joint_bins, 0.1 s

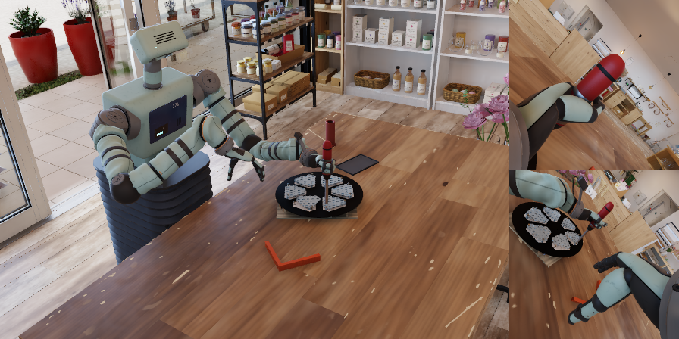R joints 71 49 -36 110 94 -101 60, 542 -100 217, 1 0 -100, 82 57 1, 81, tips 13 -11 103, 18 87 105, 3 89 105. L joints 47 11 -6 80 34 -28 94, 723 77 200, 50 -86 4, -86 -50 10, 0, tips 30 -53 86, 17 -31 58, 4 -31 57. Torso joints 184. Base. Camera 1442 -1170 1007, -55 68 -48, 80 60 -7

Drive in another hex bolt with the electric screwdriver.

128 128 128 128 128 128 128 255 128 128 128 128 128 128 128 128 128 128 128 128 129 128 127 129 0 128 128 128 128 128 128 128 128 128 128 128 128 128
